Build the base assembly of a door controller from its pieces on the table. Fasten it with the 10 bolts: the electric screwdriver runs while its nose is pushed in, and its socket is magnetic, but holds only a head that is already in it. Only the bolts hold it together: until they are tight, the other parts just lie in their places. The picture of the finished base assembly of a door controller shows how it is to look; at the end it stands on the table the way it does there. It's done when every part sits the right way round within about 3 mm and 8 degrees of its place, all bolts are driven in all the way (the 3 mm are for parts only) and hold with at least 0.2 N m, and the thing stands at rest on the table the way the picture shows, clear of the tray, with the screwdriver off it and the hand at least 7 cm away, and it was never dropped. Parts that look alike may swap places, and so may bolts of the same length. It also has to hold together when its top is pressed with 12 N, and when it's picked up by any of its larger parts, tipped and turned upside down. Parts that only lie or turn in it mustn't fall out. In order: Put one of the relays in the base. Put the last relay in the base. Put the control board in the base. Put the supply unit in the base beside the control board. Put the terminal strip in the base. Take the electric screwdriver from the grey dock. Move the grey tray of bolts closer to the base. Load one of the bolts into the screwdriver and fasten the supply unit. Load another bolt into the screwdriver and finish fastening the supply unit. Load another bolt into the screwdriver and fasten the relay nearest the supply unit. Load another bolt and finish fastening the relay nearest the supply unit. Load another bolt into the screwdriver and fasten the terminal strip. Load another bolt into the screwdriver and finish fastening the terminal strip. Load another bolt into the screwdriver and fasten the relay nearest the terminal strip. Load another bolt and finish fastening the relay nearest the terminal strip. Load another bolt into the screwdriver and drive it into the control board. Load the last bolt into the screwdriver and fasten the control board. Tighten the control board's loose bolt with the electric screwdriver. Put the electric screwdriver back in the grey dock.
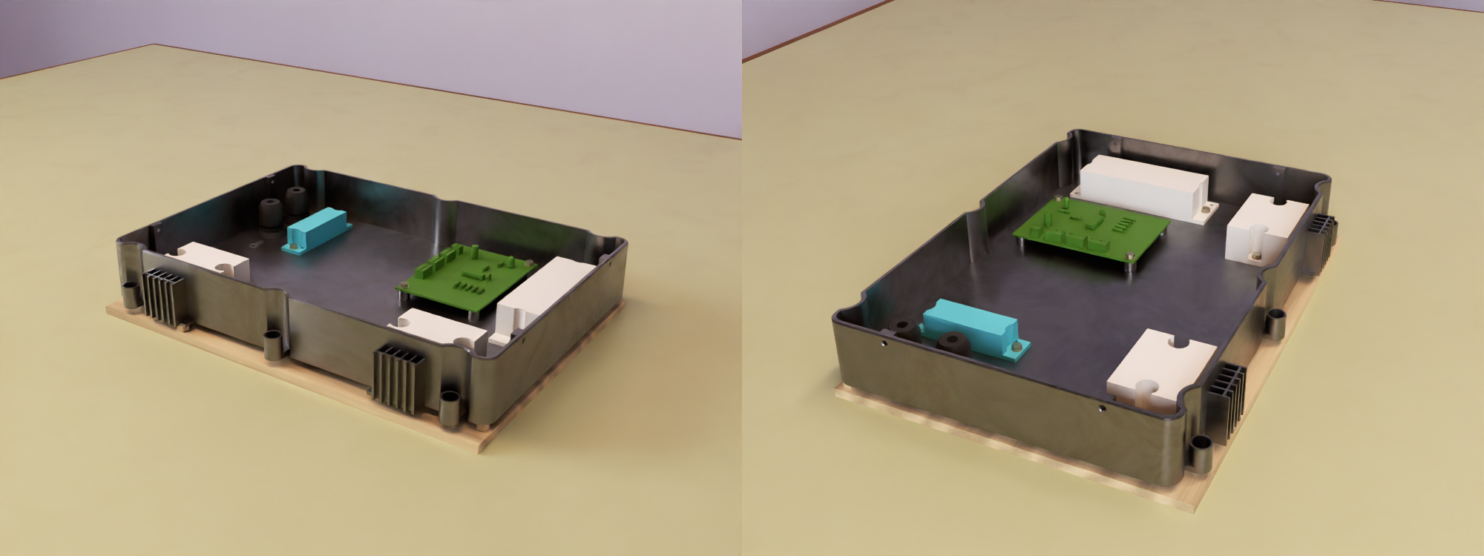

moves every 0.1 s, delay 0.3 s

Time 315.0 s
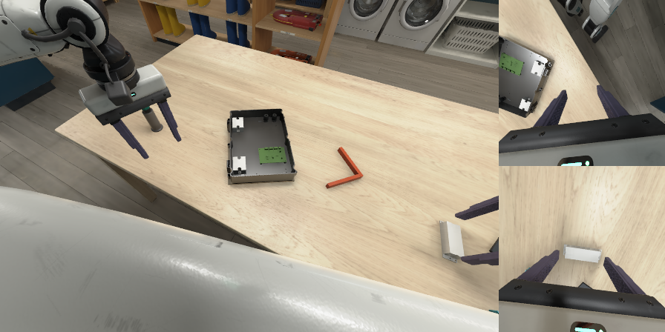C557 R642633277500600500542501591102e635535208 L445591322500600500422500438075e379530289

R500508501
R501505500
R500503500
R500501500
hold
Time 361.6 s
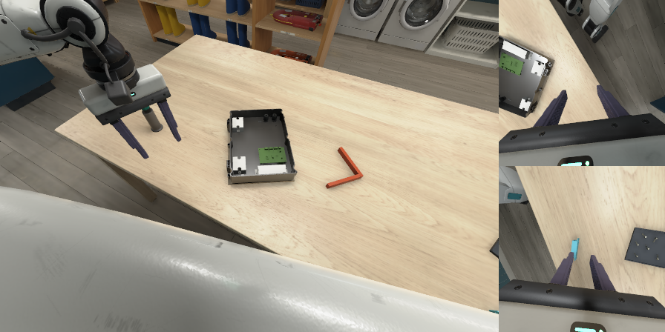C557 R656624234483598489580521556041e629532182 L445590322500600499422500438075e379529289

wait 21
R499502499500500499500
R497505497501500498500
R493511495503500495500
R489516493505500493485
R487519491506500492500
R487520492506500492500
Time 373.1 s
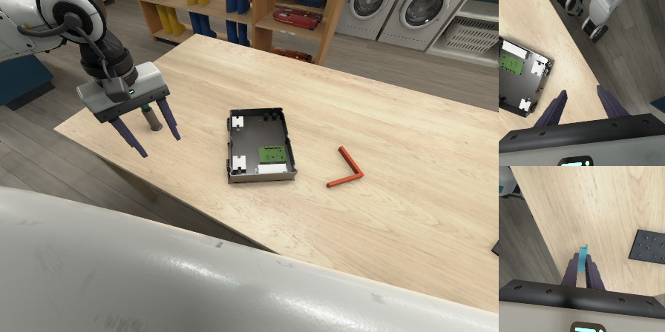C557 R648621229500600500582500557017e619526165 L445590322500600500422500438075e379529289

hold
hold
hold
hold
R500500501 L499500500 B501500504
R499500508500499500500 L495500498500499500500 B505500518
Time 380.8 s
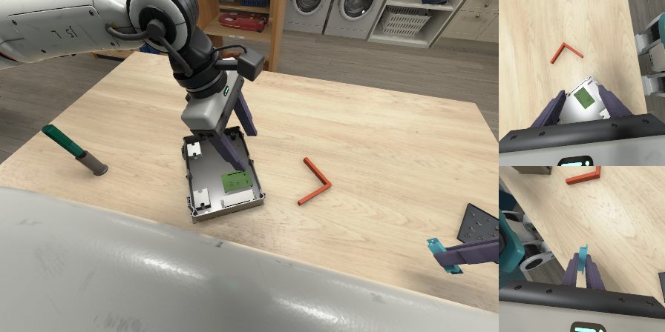C557 R597609266454589494582545536017e633533196 L504583312535594502480509402082e406528311

R457489531496505511500e501508535 L542493495495487491500
R458487531496505511500 L533492496496490493500
R457488529496505511500 L522496497497493495500
R458488529496504511500 L513499498499496497500
R459487530496504511500 L506499500500498498500
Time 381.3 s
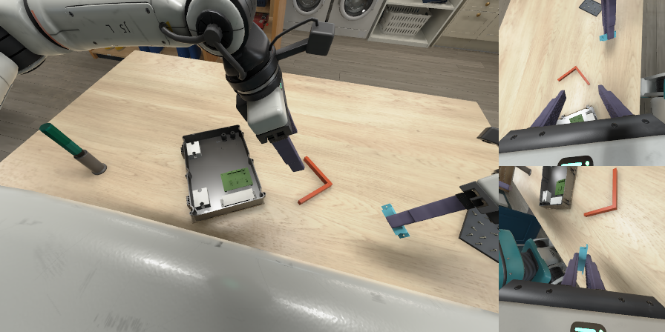C557 R573602283436577492573564524017e635536216 L528578308548588503505501400082e422526317

R460488530495504511500e492506536
R460488531495504511500
R461488531496504511500
R465490527496504509500
R472492522497503507500
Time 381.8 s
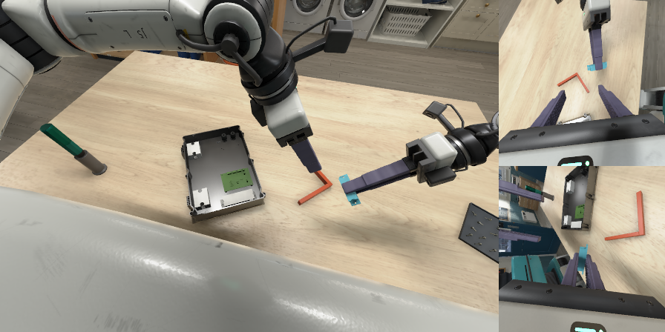C557 R550594299421561491560579512017e631539236 L531577308550586504510500400082e424525317

R480494515498502505500
R488497508499502504500
hold
R500500500
hold
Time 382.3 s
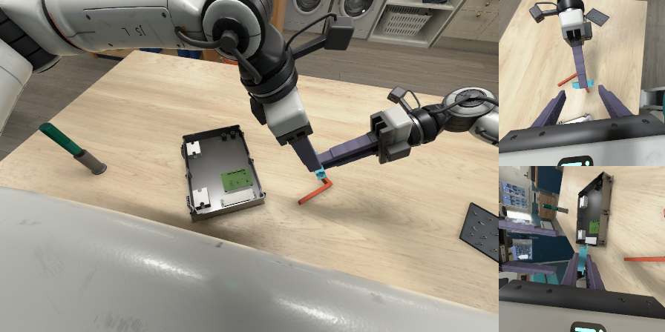C557 R537590310414550491550587505017e625543248 L531577308550586505509500400082e424525317

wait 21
L501502500
L502506500
L506511500
L509515501500500500483
L511519501
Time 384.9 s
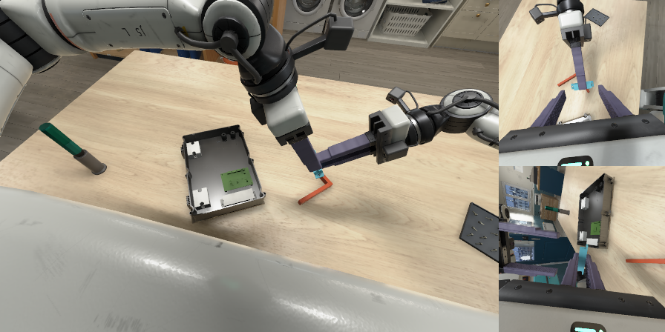C557 R537590310413549492549587505017e625544247 L532577308550586505509500400082e424526317

L511520500
L509518500
L507513500500500500500
L504508501
L503505501
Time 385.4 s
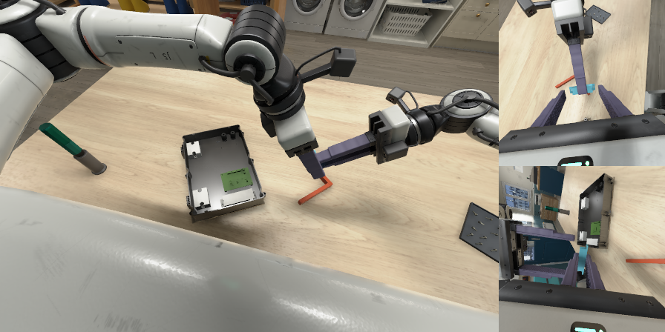C557 R537590310413549492549587505017e625544247 L537587308550587504509500400071e429531318

hold
hold
L500500500500500500460
L500500500500500500460
L500500500500500500460
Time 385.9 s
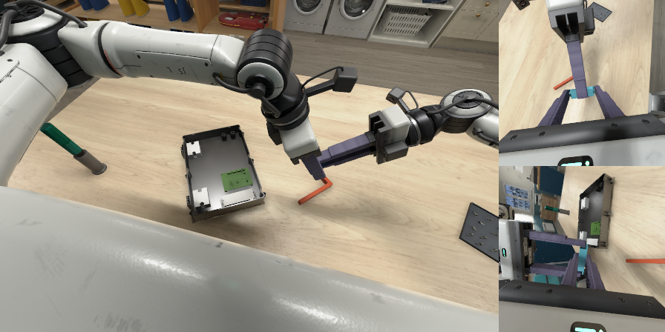C557 R537590310413549492549587505017e625544247 L539590309550587504509500400065e431533319

L499500500500500500490
L499500500500500500490
R500500500 L500500500500500500490
hold
hold
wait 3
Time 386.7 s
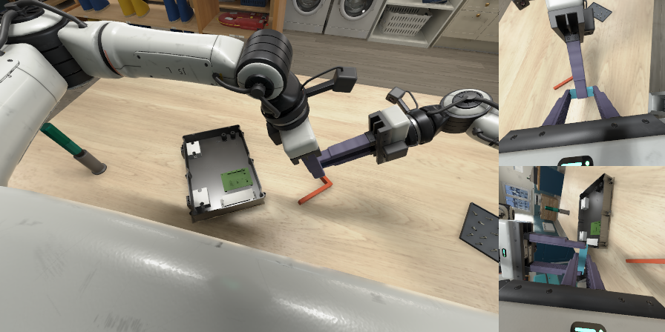C557 R537590310413549492549587505017e625544247 L539590309550587504509499400055e431533319

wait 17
R500500500500500500520
hold
hold
hold
hold
hold
hold
hold
hold
hold
hold
hold
R501499500
R507496501
R513492502
R521489502500500499500
R527486501
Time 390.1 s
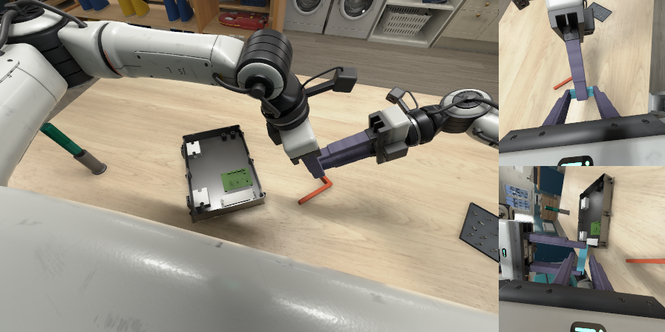C557 R537590310413549492549587505037e625543247 L539590308550587504509499400055e431533319

R530486499500500497500 L498500502499499501500
R529490496501499493500e506485490 L496502503498497501500
R527496492501499489500 L492504507497494501500
R524501489501500486500 L488507510496491502500
R523504486501500483500 L485509514494488504500
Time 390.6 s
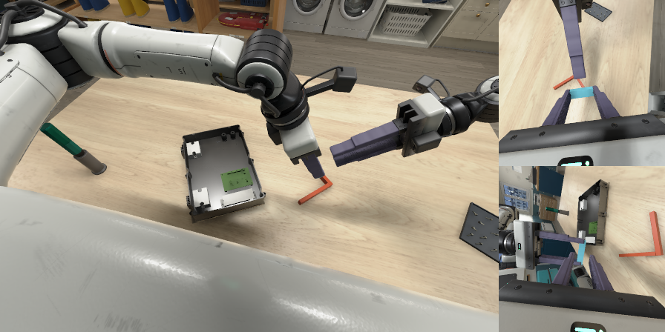C557 R550583310415553492553585505037e628538243 L538590309549587504511498401055e430533319

R524504485502500482500 L482510516492485505500
R525505485502500482500 L480511517492484505500
R525506485502500481500 L480511517492484504500
R524505485501499481500 L480511518493484504500
R524504485501499482500 L480512517493484505500
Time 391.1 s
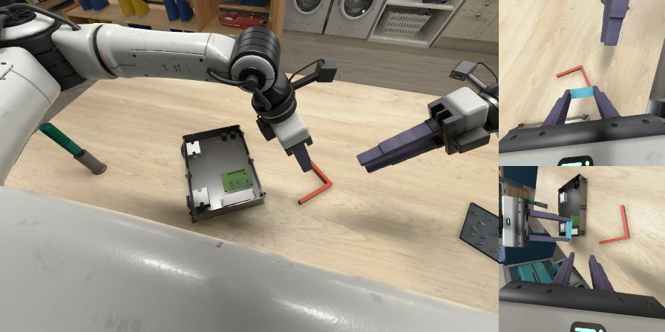C557 R564584303434575494575566508037e632531234 L530594316543590504532489406055e426534318

R524504485502500482500 L481512517494484505500
R524504485502500481500 L482512517494483505500
R524504485501500481500e501491492 L481511518494483505500e495498499
R525503485501500482500 L480511519494483505500
R523502486501500484500 L480510519495483504500
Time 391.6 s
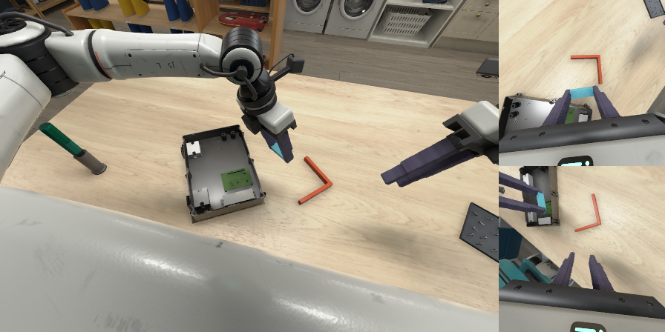C557 R578587295465594498593535510037e633527228 L520601326534594503560481423055e422536317

R519502488501500485500 L480511517495484504500
R514502492501500489500 L480511517496484505500
R509501495500499493500 L480512518496483505500
L481511518496482505500
R501500499500500499500 L480511518497482505500
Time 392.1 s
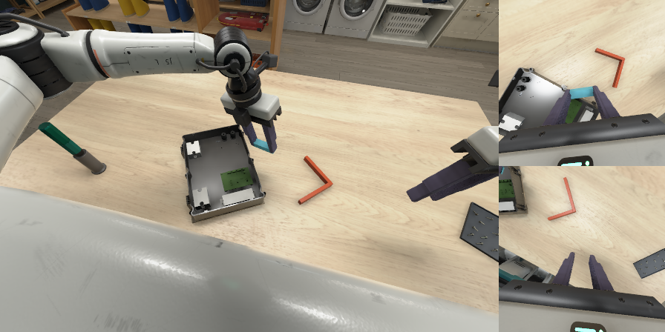C557 R589588287495600500599505510037e634524224 L509606336525597502583480448055e419536316

L480511517497483505500
L480511517497483505500
L480511517498483505500
L480511517498483505500
L480511517498483505500
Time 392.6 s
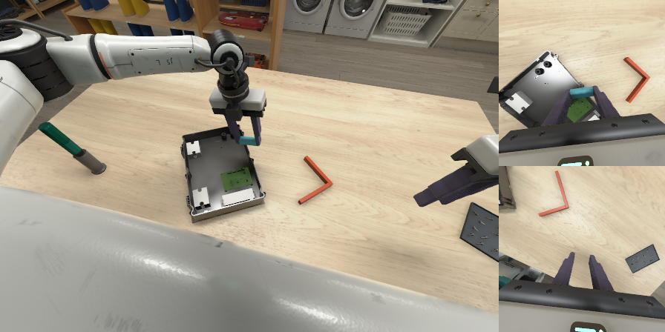C557 R591588286500600501599500510037e634524224 L498613346515599502597486480055e419537316

L481511517499483505500
L483510515499484505500
L485509514499486505500
L489507511500490503500
L493504507500494502500
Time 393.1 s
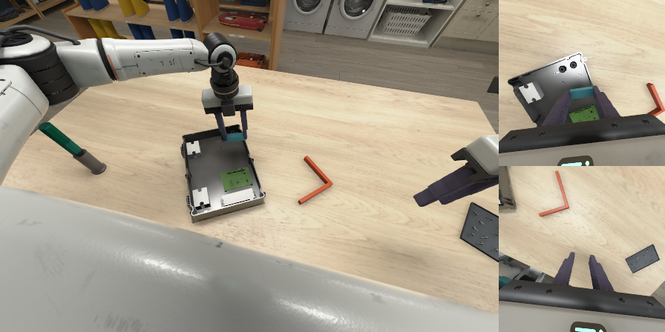C557 R591588286500600500599500510037e634524224 L488619356505600501599495513055e421539316

L496501504500497501500
hold
hold
L500500500
hold
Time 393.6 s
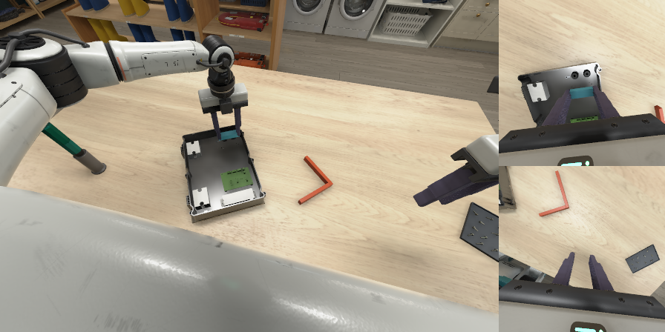C557 R591588286500600500599500510037e634524224 L483622360501600501596499527055e422540317

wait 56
L500502500
L500504500
L500507500
L499510499
L499514499500499500500
L499517499
L500518499
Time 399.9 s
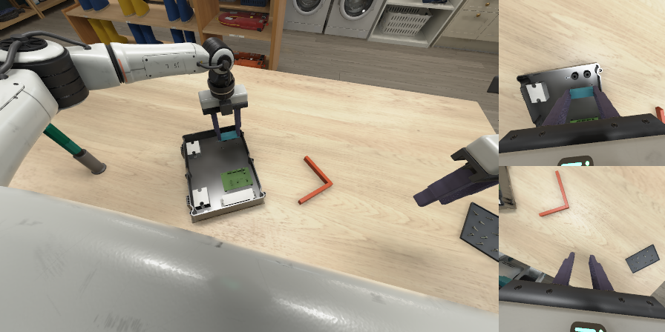C557 R591588286500600500599500510037e634524224 L483624360501600501596499527055e422541317

L501517500
L501512501
L500508500
L500505500
L501502500
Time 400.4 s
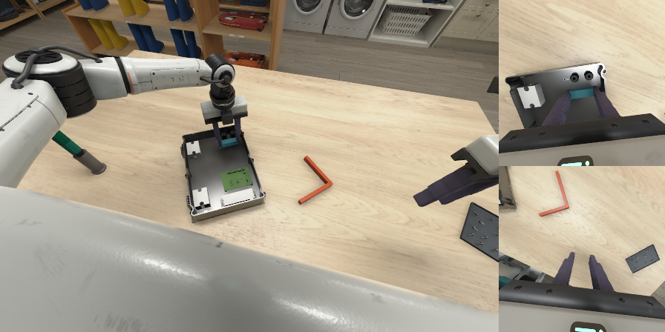C557 R591588286500600500599500510037e634524224 L483633360501600500596499528055e424546316

hold
hold
hold
hold
hold
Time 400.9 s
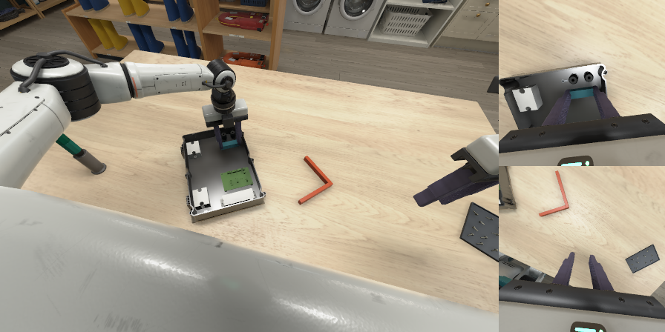C557 R591588286500600500599500510037e634524224 L483635360501600501596499528055e424546316

hold
hold
hold
hold
hold
hold
hold
hold
hold
hold
hold
hold
hold
hold
hold
hold
hold
hold
hold
hold
hold
hold
hold
hold
hold
hold
hold
hold
hold
hold
hold
hold
hold
hold
hold
hold
hold
hold
hold
hold
hold
hold
hold
hold
hold
hold
hold
hold
hold
hold
hold
hold
L500500500500500500514
L500500500500500500509
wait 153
L500498500
L500494500
L500487500
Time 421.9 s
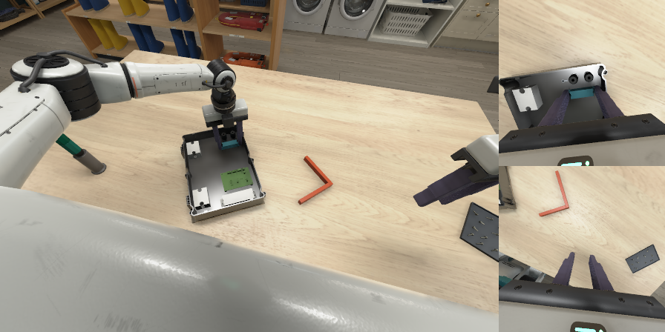C557 R591588286500600500599500510037e634524224 L483635360501600501596499528064e424546316

L499478500e496486501
L496470499500501500488
R500500500 L493464499
L488461498
L482459497
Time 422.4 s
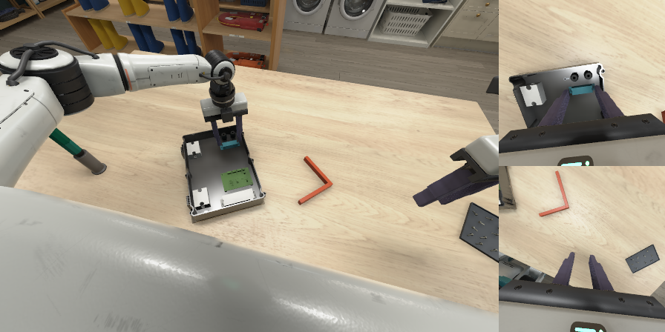C557 R591589286500600500599500510037e634525224 L482626360501600501596499527064e422541316

L477459496
L473459495499501500500
L470460495
L469461496499501500500
L469462496
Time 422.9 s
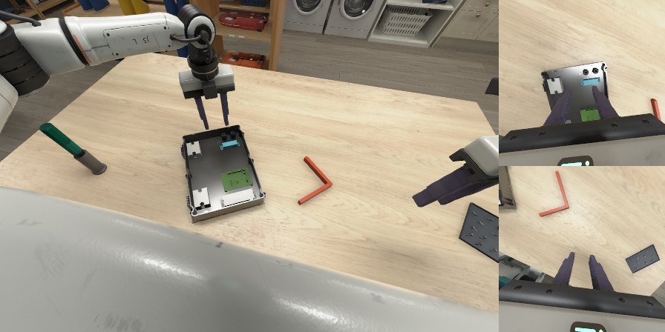C557 R591589286500600500599500510037e634525224 L472603358501600501596499526052e410531313

L468464495499501501500
L464470493499501501500
L460479491
L456488490500501500500e471496477
L454495489
